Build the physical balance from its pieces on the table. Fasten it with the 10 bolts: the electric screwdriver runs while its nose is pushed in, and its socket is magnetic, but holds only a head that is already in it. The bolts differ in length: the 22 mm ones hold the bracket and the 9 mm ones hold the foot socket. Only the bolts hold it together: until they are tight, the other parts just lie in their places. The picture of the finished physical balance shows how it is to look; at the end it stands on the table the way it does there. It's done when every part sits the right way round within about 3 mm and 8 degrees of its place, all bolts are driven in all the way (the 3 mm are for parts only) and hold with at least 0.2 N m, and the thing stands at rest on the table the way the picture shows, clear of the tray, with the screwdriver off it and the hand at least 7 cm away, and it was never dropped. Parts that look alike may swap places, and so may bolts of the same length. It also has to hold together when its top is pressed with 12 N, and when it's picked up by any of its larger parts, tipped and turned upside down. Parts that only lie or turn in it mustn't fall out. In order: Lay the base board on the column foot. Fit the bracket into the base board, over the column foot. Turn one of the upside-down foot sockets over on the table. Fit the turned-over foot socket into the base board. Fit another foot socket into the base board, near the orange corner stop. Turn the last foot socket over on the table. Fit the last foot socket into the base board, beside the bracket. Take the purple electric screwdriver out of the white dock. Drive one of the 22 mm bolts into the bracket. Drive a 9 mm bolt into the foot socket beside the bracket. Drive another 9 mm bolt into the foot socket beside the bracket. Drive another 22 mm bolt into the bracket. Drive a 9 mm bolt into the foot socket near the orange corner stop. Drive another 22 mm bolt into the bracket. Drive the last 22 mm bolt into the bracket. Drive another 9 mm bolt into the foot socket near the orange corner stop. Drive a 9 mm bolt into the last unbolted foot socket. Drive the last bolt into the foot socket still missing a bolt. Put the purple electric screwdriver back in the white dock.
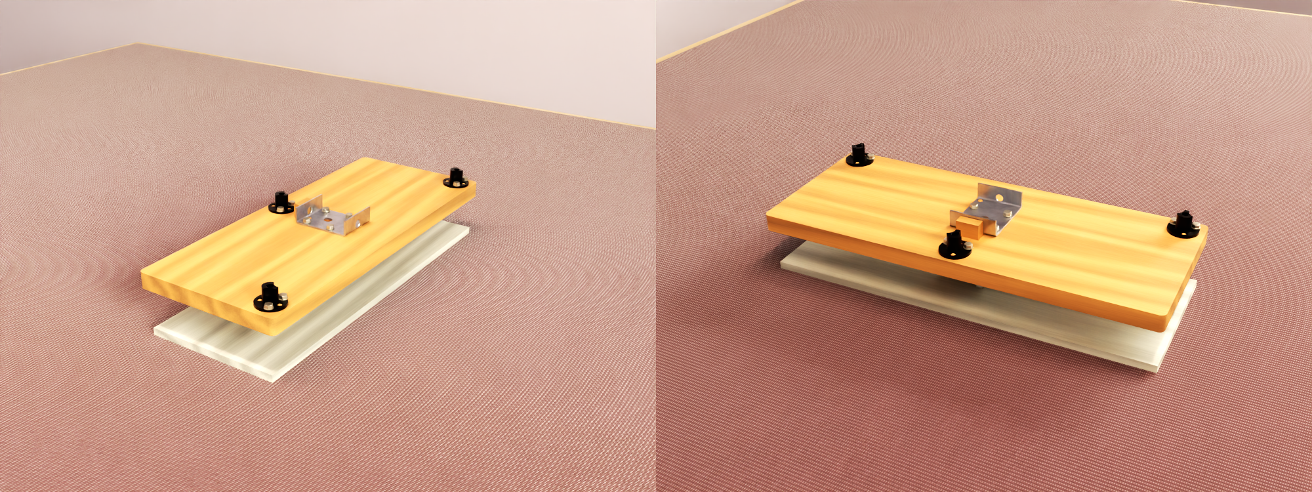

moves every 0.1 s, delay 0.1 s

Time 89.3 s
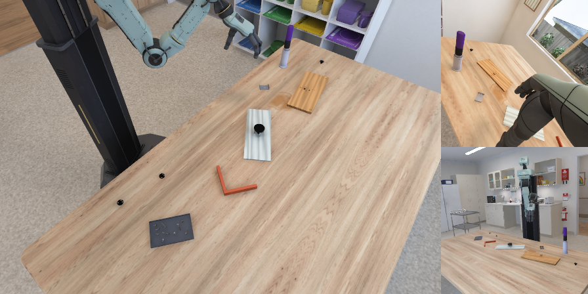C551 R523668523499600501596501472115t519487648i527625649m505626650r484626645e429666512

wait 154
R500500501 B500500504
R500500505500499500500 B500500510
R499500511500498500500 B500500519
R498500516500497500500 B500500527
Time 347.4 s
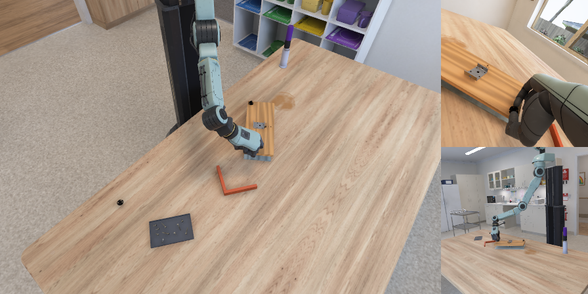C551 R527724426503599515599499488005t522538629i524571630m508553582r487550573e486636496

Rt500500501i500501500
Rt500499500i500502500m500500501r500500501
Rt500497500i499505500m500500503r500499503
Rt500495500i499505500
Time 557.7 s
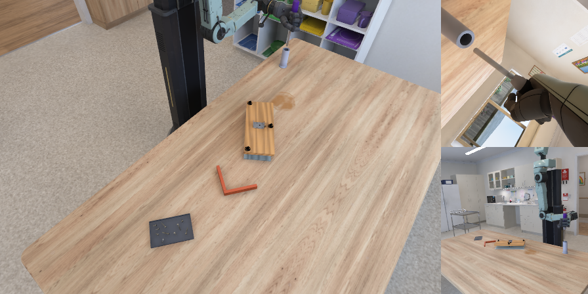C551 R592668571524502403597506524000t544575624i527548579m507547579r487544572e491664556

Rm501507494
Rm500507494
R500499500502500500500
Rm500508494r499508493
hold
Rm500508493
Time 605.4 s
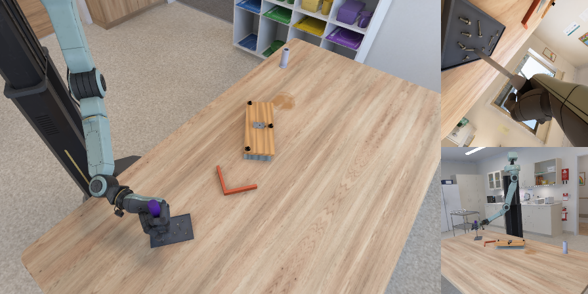C551 R459698323545504411589501546000t544575624i527549578m507548578r487545571e389645428

R504500502499485500500
R502497502499491500500
R500496502499497500500r500508494
R498495501499502500500
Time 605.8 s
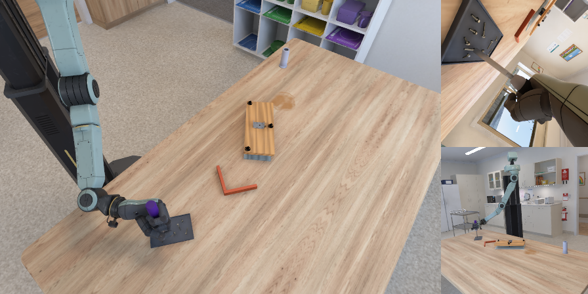C551 R461698324561503420580501561000t544575624i527549578m507548578r487545571e389641420

R496495500500508500500
R494496498500514500500
R492498498500518500500
R491498499500519500500
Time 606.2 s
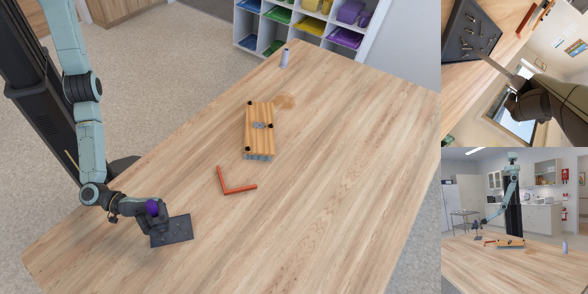C551 R458697323548503412588501548000t544575624i527549578m507548578r487545571e388646432

R491499499500519500500
R491499499500519500500
R491499500500518500500
R491499501500517500500
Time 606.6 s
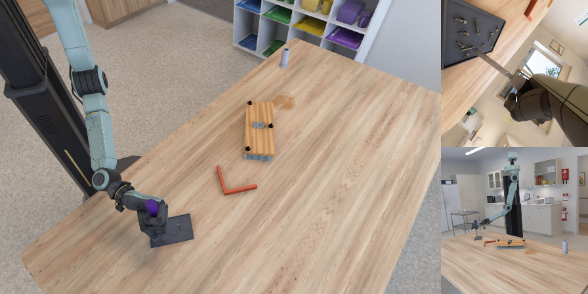C551 R453697322522503402598502522000t544575624i527549578m507548578r487545571e388650444

R492500501500516500500
R494501501500512500500m499508494r499507493
R497503502501507500500
R499503500501504500500
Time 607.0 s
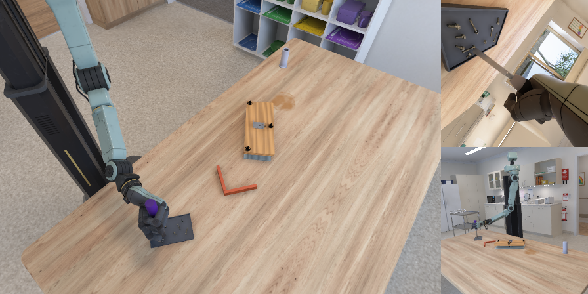C551 R449697322502503400600502502000t544575624i527549578m507548578r487545571e388651449

R501503499500500500500
R502503498500495500500r499508494
R503502497500490500500m500508494
R505502497500485500500
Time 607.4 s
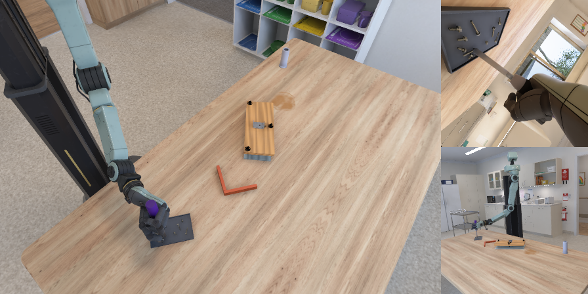C551 R450698321505503400600502505000t544575624i527549578m507548578r487545571e389650446

R505502498500482500500
R504502498500481501500
R503502498500481501500
R502503498500482500500
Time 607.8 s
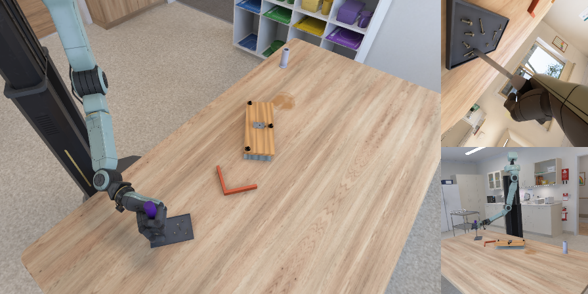C551 R453698321531503405595502531000t544575624i527549578m507548578r487545571e388648435

R501503498500482500500
R500502498500483501500
R499501498500485501500
R499500498500489501500m501508494r499508495
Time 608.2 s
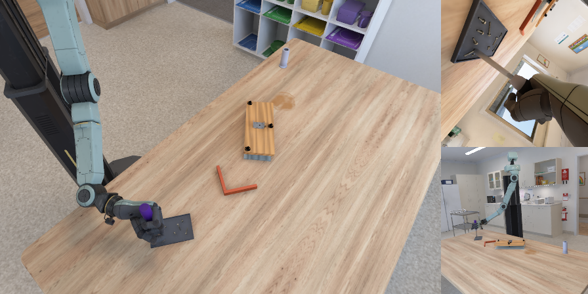C551 R455698320554503416584501554000t544575624i527549578m507548578r487545571e387640418

R498498499499492501500
R499496501
R501494503498498501500
R506495510495494504500
